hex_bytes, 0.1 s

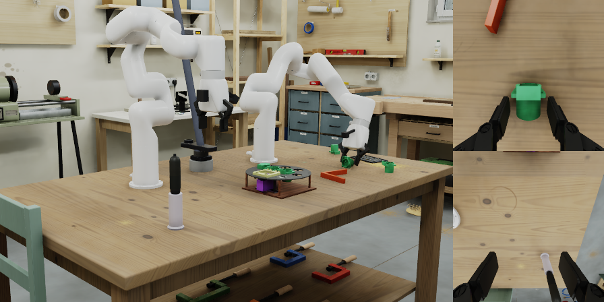R -42 237 1710, 0 100 0, 70 0 -71, 89. L 541 464 2319, -30 91 -30, -71 0 70, 58. Camera 498, 0 18 98, 100 0 0

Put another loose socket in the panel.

8008008008008008000018017FF805800800800CC7
